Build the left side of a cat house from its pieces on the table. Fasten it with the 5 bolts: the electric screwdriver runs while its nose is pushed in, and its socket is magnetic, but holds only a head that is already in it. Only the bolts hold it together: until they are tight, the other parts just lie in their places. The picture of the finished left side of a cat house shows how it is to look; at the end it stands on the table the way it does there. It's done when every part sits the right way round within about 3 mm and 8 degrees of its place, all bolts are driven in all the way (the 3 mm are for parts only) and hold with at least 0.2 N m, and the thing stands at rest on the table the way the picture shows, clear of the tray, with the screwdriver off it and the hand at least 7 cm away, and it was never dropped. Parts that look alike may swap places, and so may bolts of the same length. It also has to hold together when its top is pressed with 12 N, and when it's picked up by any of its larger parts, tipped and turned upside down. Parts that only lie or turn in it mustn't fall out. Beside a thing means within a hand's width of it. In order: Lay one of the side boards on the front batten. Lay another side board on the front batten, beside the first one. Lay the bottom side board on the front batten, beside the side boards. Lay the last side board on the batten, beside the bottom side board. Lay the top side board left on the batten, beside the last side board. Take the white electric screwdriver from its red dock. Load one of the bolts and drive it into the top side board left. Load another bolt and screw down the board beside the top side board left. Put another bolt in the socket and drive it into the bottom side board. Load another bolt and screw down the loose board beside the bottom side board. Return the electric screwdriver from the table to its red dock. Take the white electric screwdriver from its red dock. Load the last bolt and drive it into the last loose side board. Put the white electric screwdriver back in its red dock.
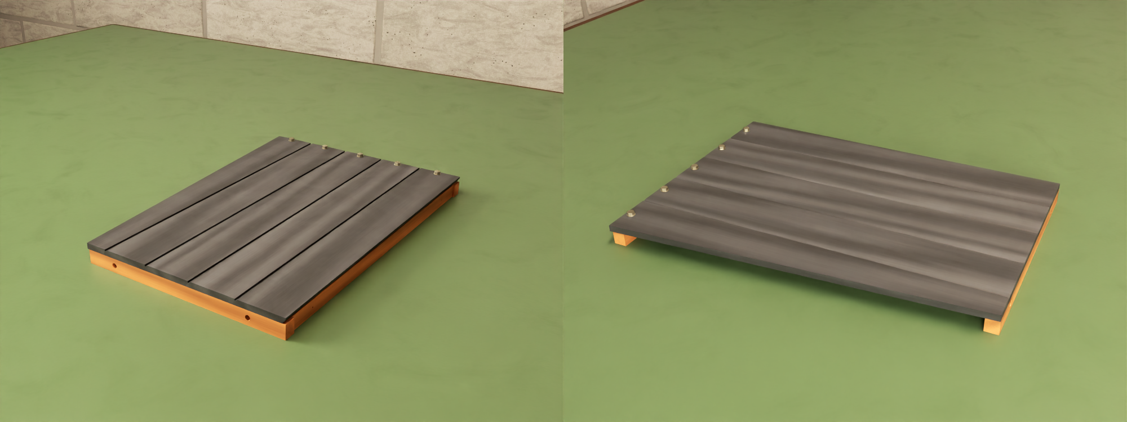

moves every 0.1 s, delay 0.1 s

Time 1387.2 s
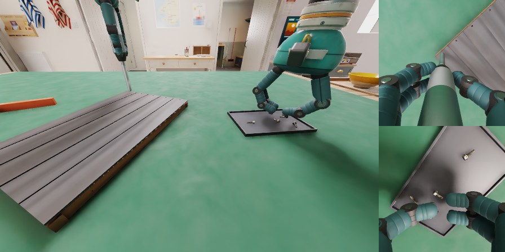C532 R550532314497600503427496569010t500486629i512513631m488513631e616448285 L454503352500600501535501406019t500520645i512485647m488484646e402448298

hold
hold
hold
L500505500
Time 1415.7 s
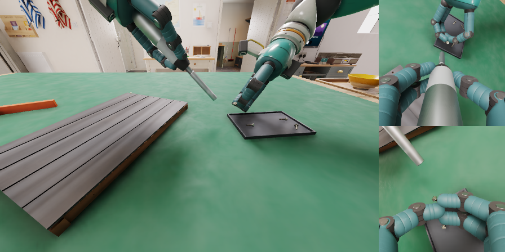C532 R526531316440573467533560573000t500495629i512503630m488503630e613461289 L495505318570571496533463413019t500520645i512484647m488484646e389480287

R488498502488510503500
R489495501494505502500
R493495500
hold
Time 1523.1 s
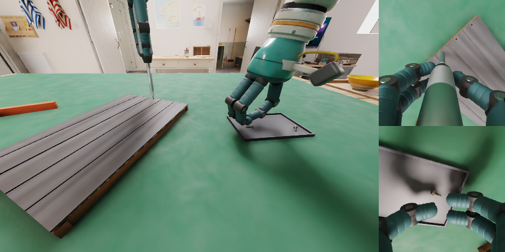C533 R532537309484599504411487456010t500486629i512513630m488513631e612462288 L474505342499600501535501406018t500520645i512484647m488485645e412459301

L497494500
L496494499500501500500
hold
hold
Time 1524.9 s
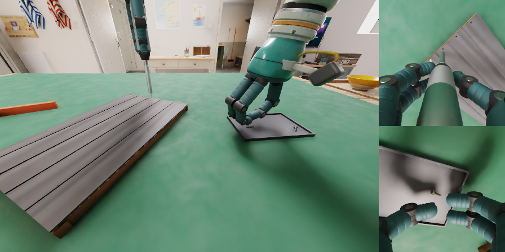C533 R532537309484599505411487456010t500486629i512513630m488513631e612462288 L473503341499600501534501406018t500520645i512484647m488485645e411459301

hold
hold
hold
hold
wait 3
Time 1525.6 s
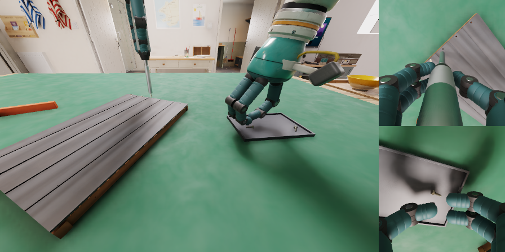C533 R532537309484599505411487456010t500486629i512513630m488513631e612462288 L472503341499600501534501406018t500520645i512484647m488485645e411459301

hold
hold
hold
hold
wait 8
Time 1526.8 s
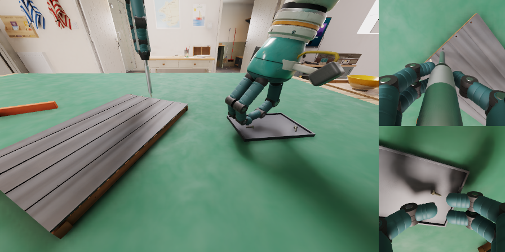C533 R532537309484599505411487456010t500486629i512513630m488513631e612462288 L472503341499600501534501406018t500520645i512484647m488485645e411459301

hold
hold
hold
hold
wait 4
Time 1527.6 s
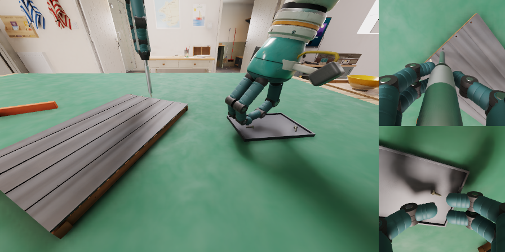C533 R532537309484599505411487456010t500486629i512513630m488513631e612462288 L472503341499600501534501406018t500520645i512484647m488485645e411459301

hold
L502500501
L505501502
L505502501
L503502500
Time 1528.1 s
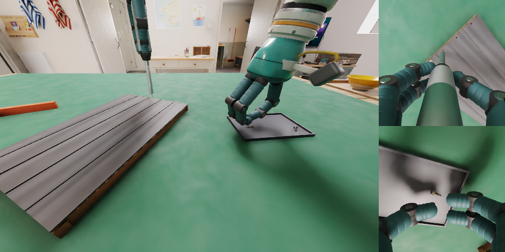C533 R532537309484599505411487456010t500486629i512513630m488513631e612462288 L474504342499600501534501406018t500520645i512484647m488485645e413459302

hold
L500501500
L500502500
L500502499
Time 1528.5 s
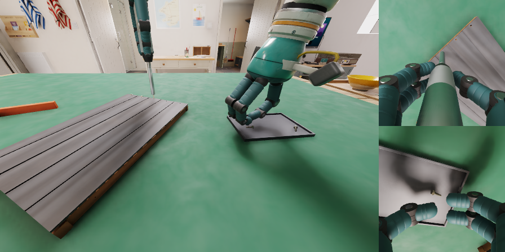C533 R532537309484599505411487456010t500486629i512513630m488513631e612462288 L474505342499600501534501406018t500520645i512484647m488485645e413459302

hold
hold
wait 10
L500500500
L500502500
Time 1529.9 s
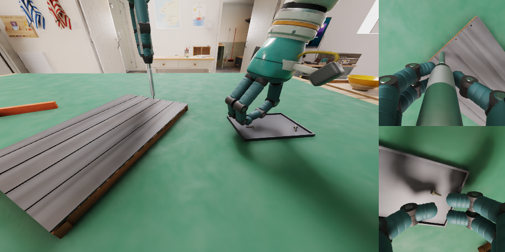C533 R532537309484599505411487456010t500486629i512513630m488513631e612462288 L474505342499600501534501406018t500520645i512484647m488485645e413460301

L500504500
L500504500
L500504500
L500505500
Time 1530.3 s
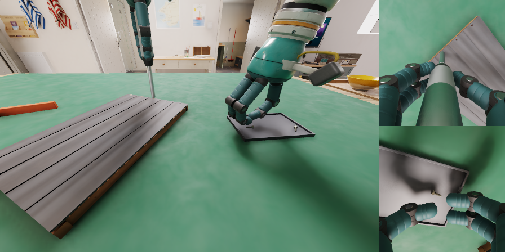C533 R532537309484599505411487456010t500486629i512513630m488513631e612462288 L474507342499600501534501406018t500520645i512484647m488485645e413460301

L500505500
hold
L500504500
hold
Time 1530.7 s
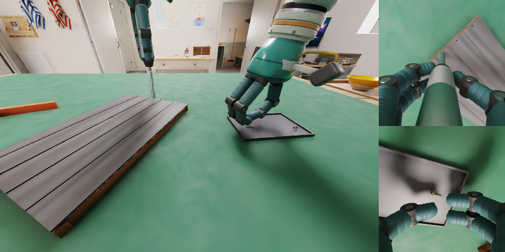C533 R532537309484599505411487456010t500486629i512513630m488513631e612462289 L474507342499600501534501406018t500520645i512484647m488485645e413461302

R500500500
L500504500
L500505500
hold
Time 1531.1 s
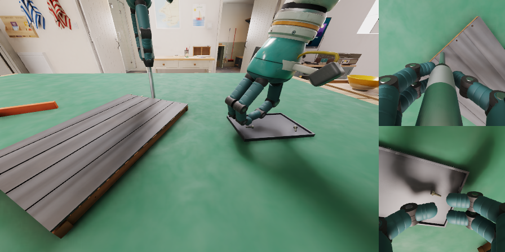C533 R532537309484599505411487456010t500486629i512513630m488513631e612462288 L474507342499600501534501406018t500520645i512484647m488485645e413461302

L499504500
hold
hold
hold
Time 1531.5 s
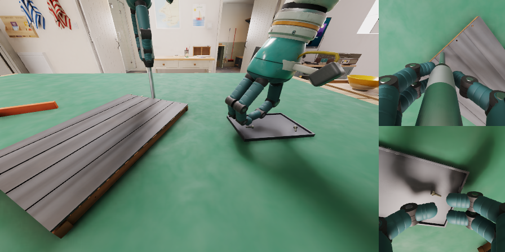C533 R532537309484599505411487456010t500486629i512513630m488513631e612462288 L474507342499600501534501406018t500520645i512484647m488485645e413461302

L500504500
hold
L499505500
hold
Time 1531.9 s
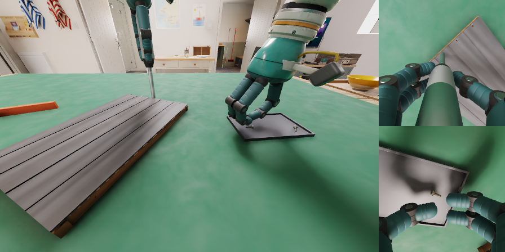C533 R532537309484599505411487456010t500486629i512513630m488513631e612462288 L474508342499600501534501406018t500520645i512484647m488485645e413461302

hold
hold
hold
hold
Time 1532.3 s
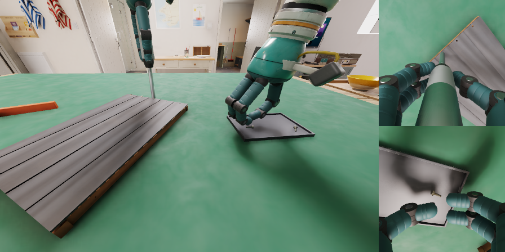C533 R532537309484599505411487456010t500486629i512513630m488513631e612462288 L474508342499600501534501406018t500520645i512484647m488485645e412461302

L500504500
hold
L500505500
hold
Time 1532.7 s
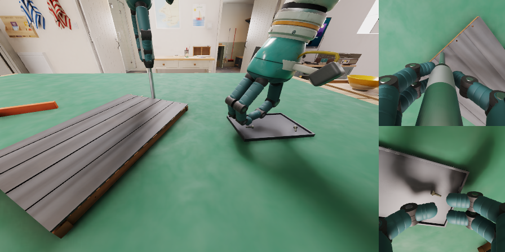C533 R532537309484599505411487456010t500486629i512513630m488513631e612462288 L474508342499600501534501406018t500520645i512484647m488485645e413461302

hold
hold
hold
hold
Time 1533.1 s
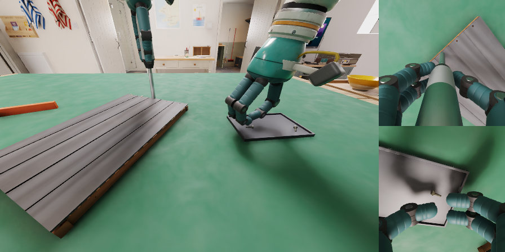C533 R532537309484599505411487456010t500486629i512513630m488513631e612462288 L474508342499600501534501406018t500520645i512484647m488485645e413461302

hold
Li500523490
L499505500
hold
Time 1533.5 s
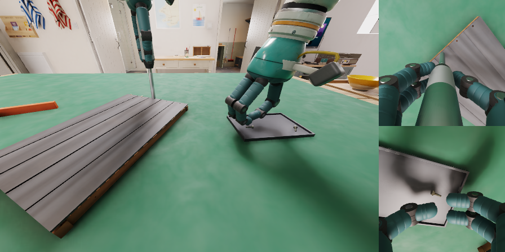C533 R532537309484599505411487456010t500486629i512513630m488513631e612462288 L474508342499600501534501406018t500520645i512484647m488485645e413461302

hold
hold
hold
hold
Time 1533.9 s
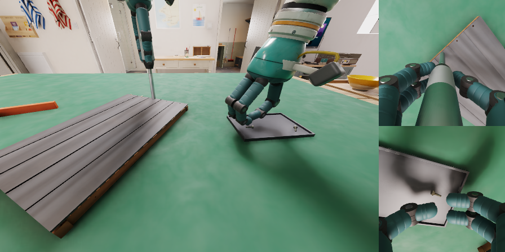C533 R532537309484599505411487456010t500486629i512513630m488513631e612462288 L474508342499600501534501406018t500520645i512484647m488485645e412461302

Lt500472486
L500505500
hold
hold
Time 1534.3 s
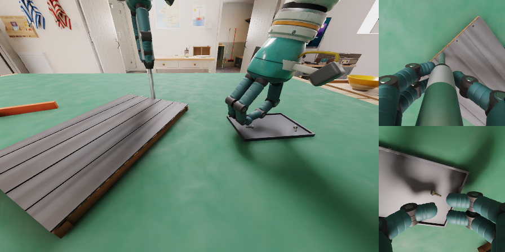C533 R532537309484599505411487456010t500486629i512513630m488513631e612462288 L474508342499600501534501406018t500520645i512484647m488485645e412461302

hold
hold
hold
Le501513500
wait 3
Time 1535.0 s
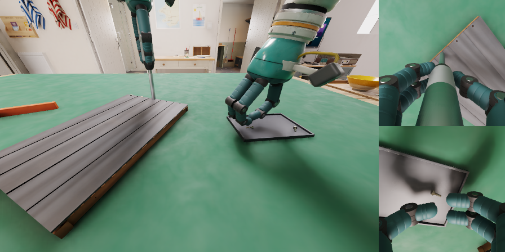C533 R532537309484599505411487456010t500486629i512513630m488513631e612462288 L474509342499600501534501406018t500520645i512484647m488485645e413464302

hold
hold
hold
hold
hold
hold
hold
hold
hold
hold
hold
hold
hold
hold
Li500523489
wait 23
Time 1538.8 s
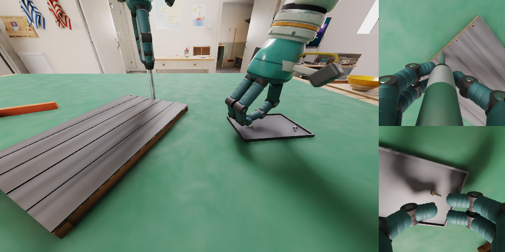C533 R532537309484599505411487456010t500486629i512513630m488513631e612462288 L474509342499600501534501406018t500520645i512484646m488485645e413464302

hold
hold
hold
hold
hold
hold
hold
hold
hold
hold
hold
hold
Lm500521491
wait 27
L499504500
L499501500
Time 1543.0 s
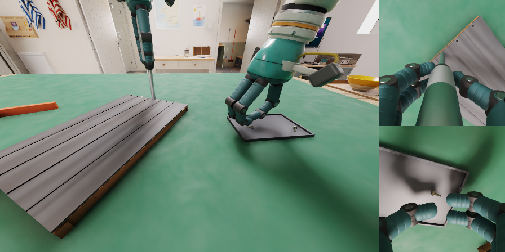C533 R532537309484599505411487456010t500486629i512513630m488513631e612462288 L474509342499600501534501406018t500520645i512484646m488485645e413464302

L498499502499500499500
L494500506495500495500
L489502511490500490500
L484504515486500486500
